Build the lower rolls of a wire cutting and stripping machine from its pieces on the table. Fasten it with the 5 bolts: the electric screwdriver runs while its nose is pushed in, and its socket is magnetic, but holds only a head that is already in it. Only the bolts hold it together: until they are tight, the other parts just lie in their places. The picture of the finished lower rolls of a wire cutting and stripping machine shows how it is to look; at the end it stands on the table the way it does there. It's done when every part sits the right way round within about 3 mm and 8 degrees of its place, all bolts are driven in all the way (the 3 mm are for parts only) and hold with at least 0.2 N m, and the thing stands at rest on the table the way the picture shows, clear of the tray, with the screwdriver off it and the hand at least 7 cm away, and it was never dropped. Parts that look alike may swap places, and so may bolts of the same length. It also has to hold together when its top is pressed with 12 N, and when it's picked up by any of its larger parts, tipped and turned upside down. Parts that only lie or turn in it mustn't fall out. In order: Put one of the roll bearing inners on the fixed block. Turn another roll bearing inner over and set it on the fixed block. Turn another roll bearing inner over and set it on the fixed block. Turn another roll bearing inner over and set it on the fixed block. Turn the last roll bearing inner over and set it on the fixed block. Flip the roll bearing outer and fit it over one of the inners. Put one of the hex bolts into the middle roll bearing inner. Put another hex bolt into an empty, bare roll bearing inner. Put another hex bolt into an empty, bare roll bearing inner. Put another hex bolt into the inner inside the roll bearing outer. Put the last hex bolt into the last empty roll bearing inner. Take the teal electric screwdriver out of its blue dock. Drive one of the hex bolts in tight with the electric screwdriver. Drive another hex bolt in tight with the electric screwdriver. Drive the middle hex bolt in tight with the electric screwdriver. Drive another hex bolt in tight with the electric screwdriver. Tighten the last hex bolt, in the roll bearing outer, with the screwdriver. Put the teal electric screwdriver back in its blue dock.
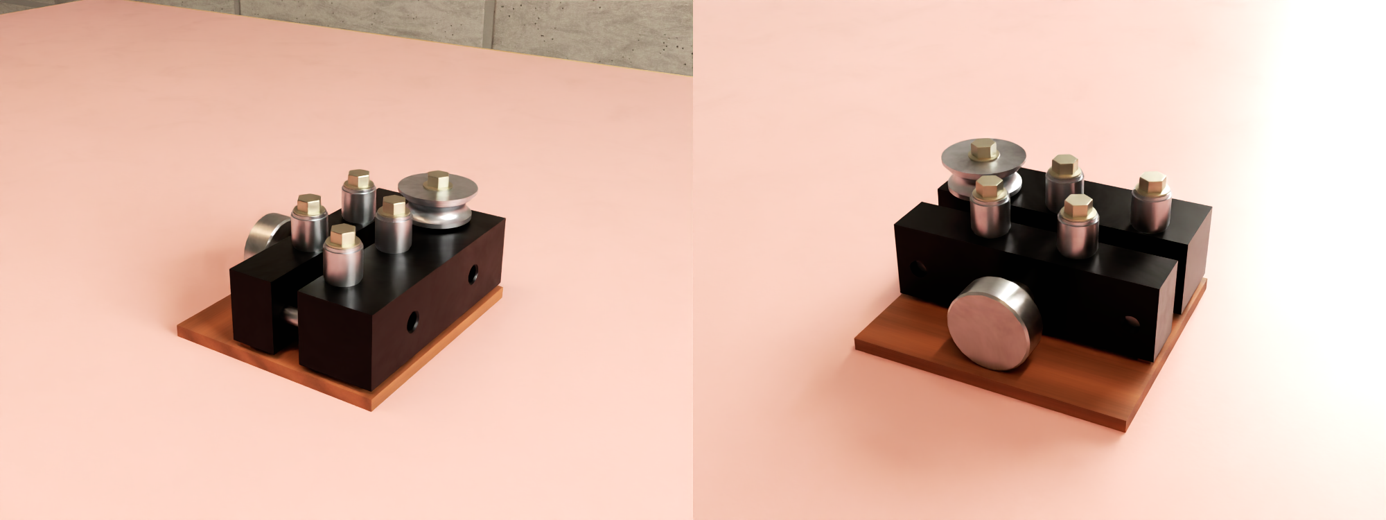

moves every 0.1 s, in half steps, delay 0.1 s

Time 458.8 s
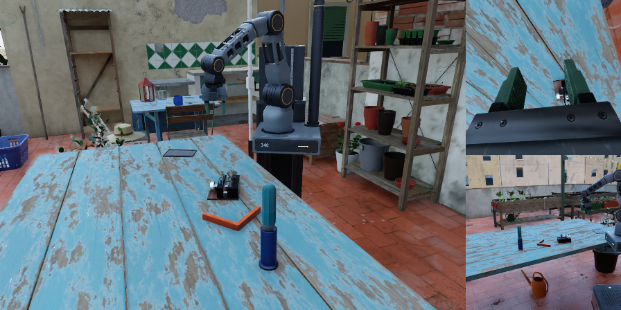C519 R483570580501598518600500493055e540484622

R498500502 B500500566
R489500509500504500500 B500500556
R482500514500506500500 B500500545
R476500520500510500500 B500500531
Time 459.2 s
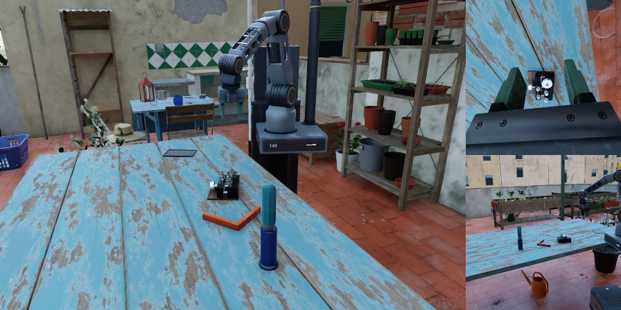C519 R497570568497598518599500513055e545484619

R467500523500512500500 B500500516
R465500524500512500500 B503500509
R476500518500508500500 B510500516
R498500500500500500500 B519500534
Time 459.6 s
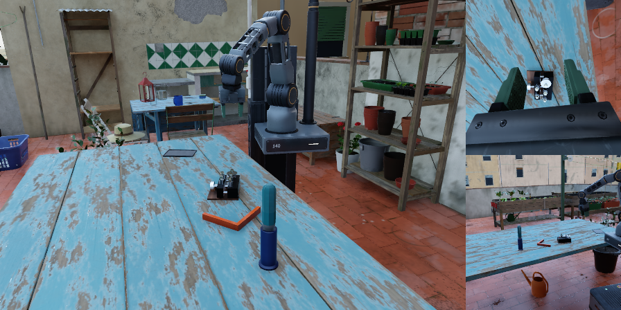C519 R496570568498598518599500512055e545485619

R520500480500492500500 B528501552
R535500474500488500500 B534502564
R537500478500488500500 B537502571
R528500485500490500500 B539503573
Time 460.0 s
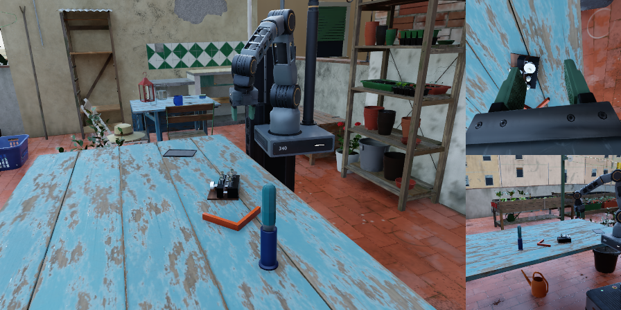C519 R511570549495598517596500528055e551485608

R517500492 B539503572
R506500497 B535502565
R489500505500504500500 B529502551
R475500511500508500500 B522501539
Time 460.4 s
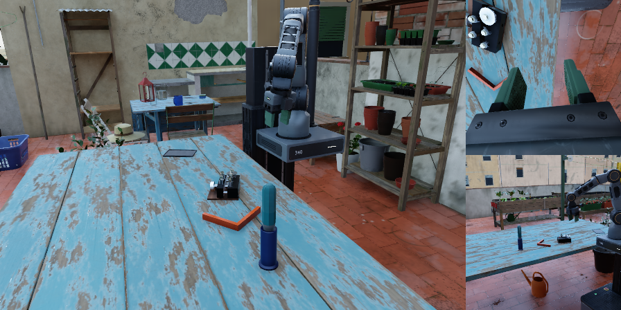C519 R538570526491598516586500551055e562485592

R467500510500510500500 B513501523
R459500512500512500500 B506500506
R454498513500514500500 B510500497
R461500510500512500500 B521500492
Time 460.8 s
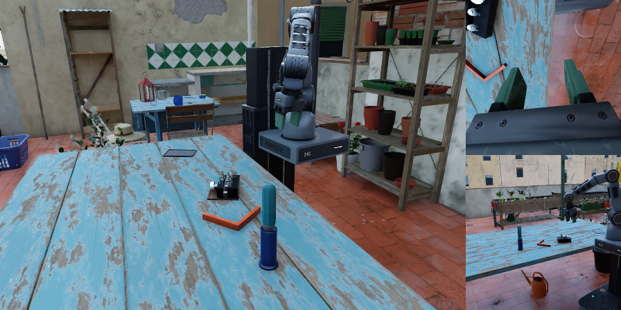C519 R542570521491598515586500552055e566485587

R475502503500508500500 B533500489
R486500502500506500500 B544500486
R488500503 B553499483
R492500501500502500500 B560499481
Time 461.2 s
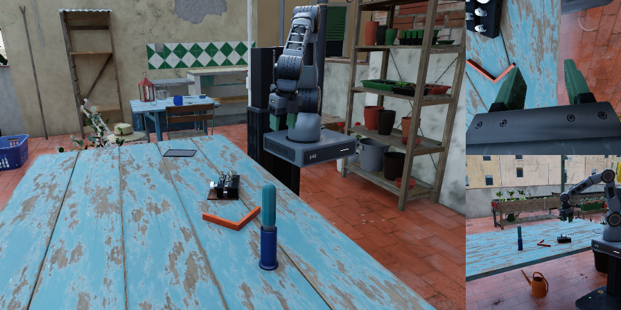C519 R539570512493598516590499543055e570485576

R492500503500502500500 B565499479
B569499480
R498500500502502502500 B569499479
B567499480
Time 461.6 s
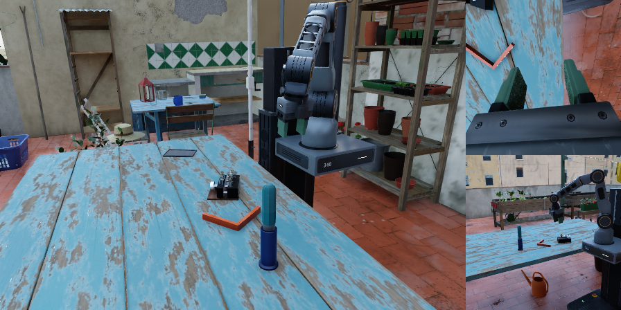C519 R544570491494598516593499537055e579485552

R500500500500500500500 B563499481
B557499482
R502500500 B548499486
R504498500500498500500 B538500489
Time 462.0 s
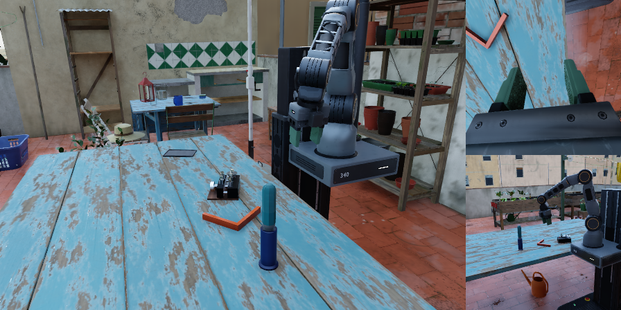C519 R548570468495598517595500531055e587485527

R506500497500496500500 B527500493
R508500497 B515500496
R506500497500498500500
R506498499498498500500
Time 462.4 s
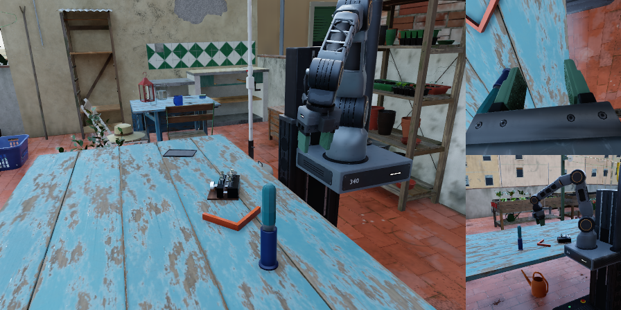C519 R552571457495598518595500530055e591485516

R506498497
R506500497500498500500
hold
hold
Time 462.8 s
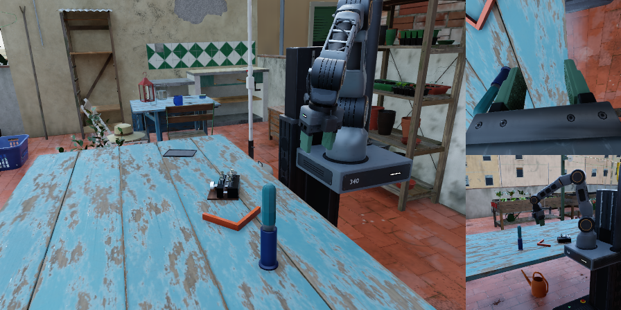C519 R553570456494598517595500531055e591485516

hold
hold
hold
hold
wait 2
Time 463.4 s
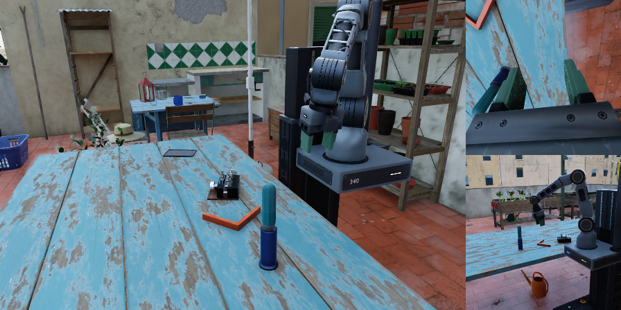C519 R553570456494598517595500532055e591485516

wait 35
R491490491
R480478480
R462478458
R446486438
R434496424
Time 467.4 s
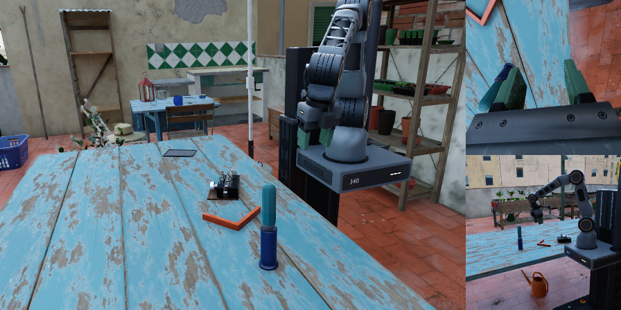C519 R549567452494598517595500532055e589486513

R430504424
R428506424
R428506424
R428510424
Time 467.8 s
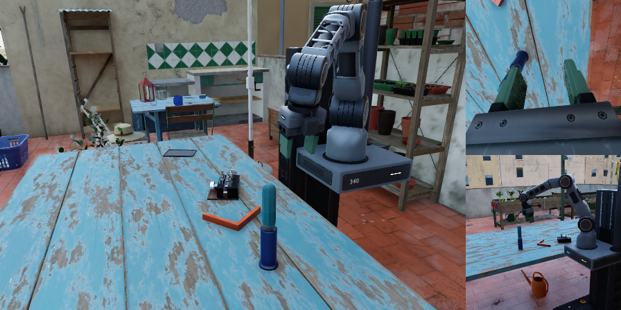C519 R535567436495598517595499532055e579493498

R428518424
R439528435
R455532453
R475530475
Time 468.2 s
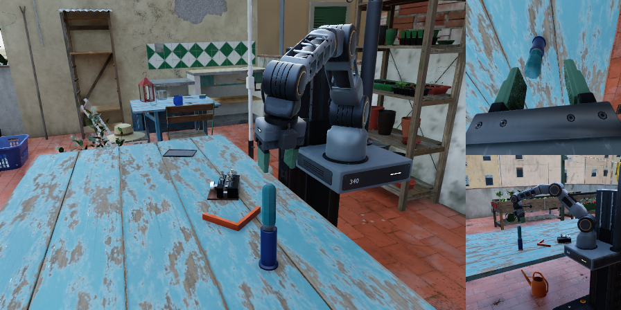C519 R521570421495598518595499532055e568507483

R489528491
R498518498
hold
R500500500
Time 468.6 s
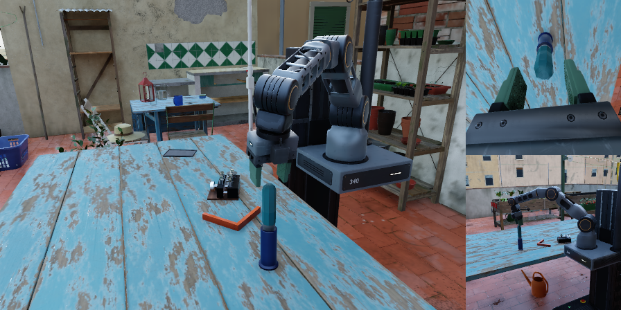C519 R517576418495598517595500532055e565512480

hold
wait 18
R500504498500500500497
R500516498500502500507
R502528496500502500490
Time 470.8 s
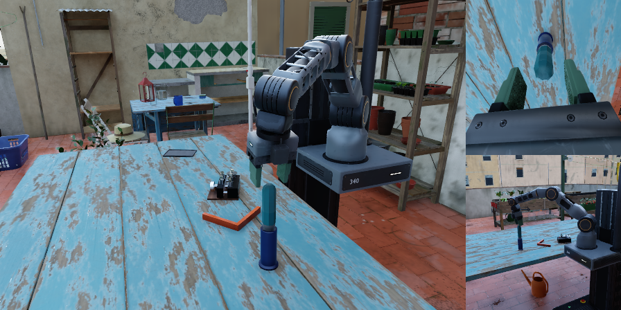C519 R517576418495598517595500532055e565512479

R500538496500504500500
R500542496500504500491
R500546498500504500500
R500546500
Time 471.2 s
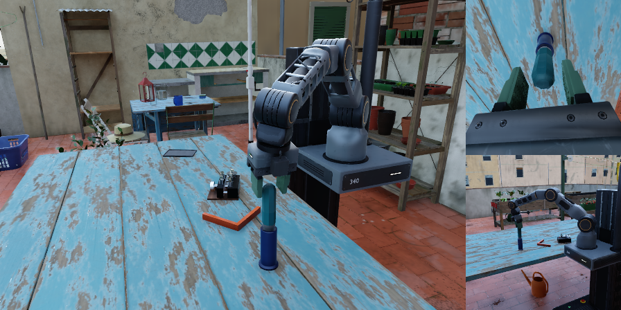C519 R518583417495598517596500529045e565514478

R500538500
R500528502
hold
hold
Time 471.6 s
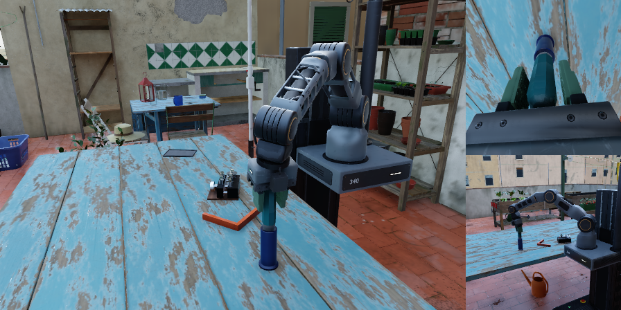C519 R518591417495598517596500528043e564516477

R498498498500500500460
R500500498500500500460
R500500500500500500460
R500500500500500500462
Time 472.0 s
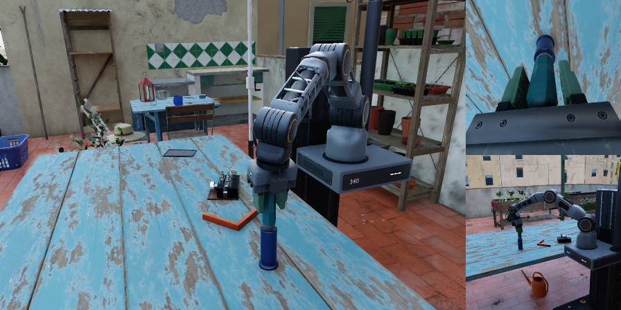C519 R517592417495598517596500528038e564517476

hold
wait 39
R500498500
R500484502
R500464502
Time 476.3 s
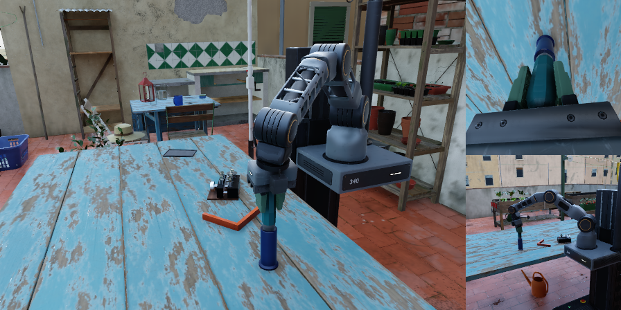C519 R517592417495598518596500528030e564517476

R500436502
R502414500
R500402498
R500400502
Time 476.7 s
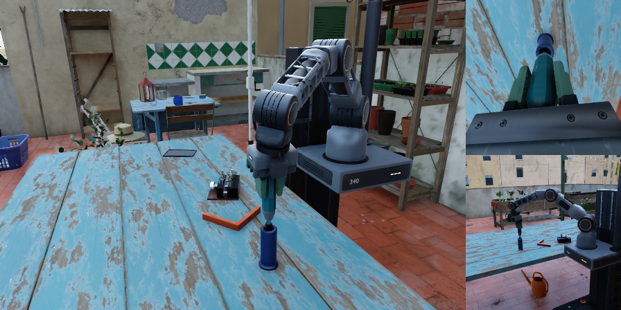C519 R517580417495598517596500528030e565513478

R493418525500502500500
R486438553500504500500
R479468578500506500500
R474488590500508500500
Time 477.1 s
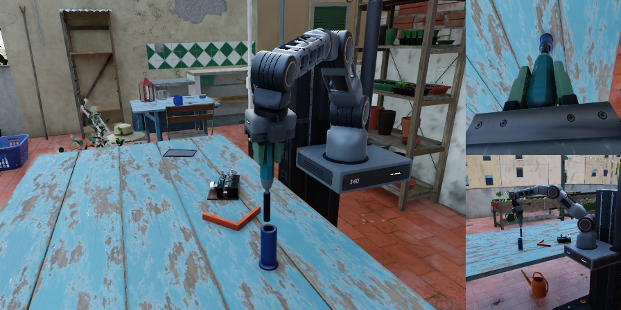C519 R516563422495598517596500527030e566507484

R472500595500508500500
R471502599502508500500
R475502600502508500500
R477500600500508500500
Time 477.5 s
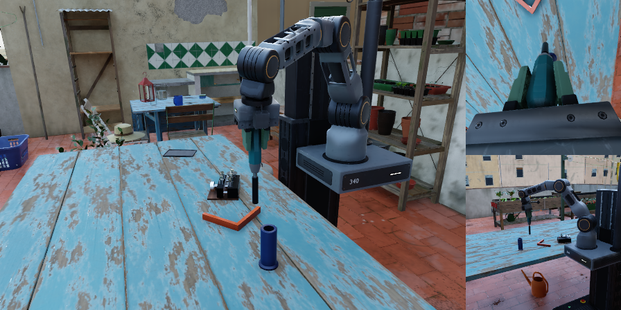C519 R510563442496598517598500522030e568498496

R477500602500508500500
R477500600500508500500
R475502598502508500500
R475502600502508500500
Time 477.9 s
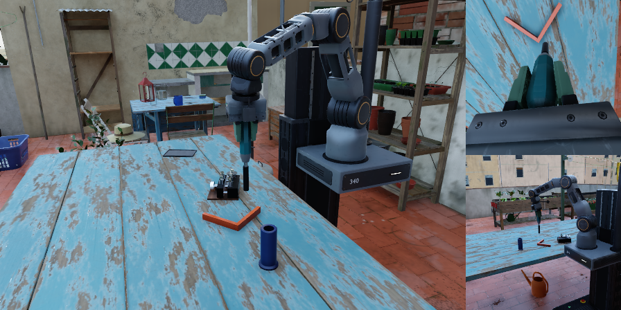C519 R505563463497598517599500516030e570492507

R475506602502508500500
R475508600500508500500
R475512598500506500500
R475514598500506500500
